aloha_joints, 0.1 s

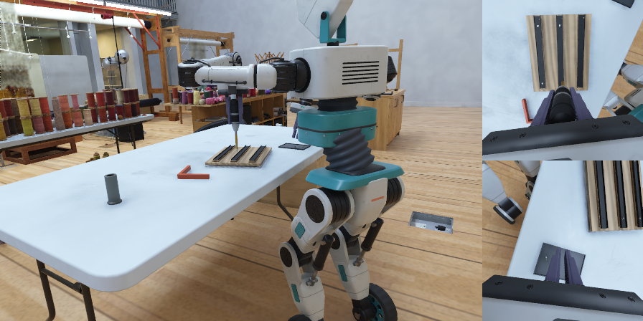R joints 63 43 -67 96 -95 81 -80, 480 -141 66, -1 35 -94, 80 57 21, 10. L joints 95 57 -83 115 -82 99 24, 403 245 197, 0 0 -100, -57 -82 0, 37. Torso joints 321. Base. Camera -877 878 409, 86 -44 -26, -47 -88 -5
[1.664, 0.993, -1.447, 2.016, -1.435, 1.726, 0.428, 0.29, 1.102, 0.752, -1.164, 1.669, -1.651, 1.409, -1.399, 0.08, 0.321, 0.000, 0.000, 0.000]

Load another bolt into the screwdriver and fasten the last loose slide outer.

[1.649, 1.041, -1.449, 2.042, -1.447, 1.722, 0.405, 0.08, 1.180, 0.713, -1.246, 1.685, -1.750, 1.539, -1.423, 0.08, 0.321, 0.000, 0.000, 0.000]
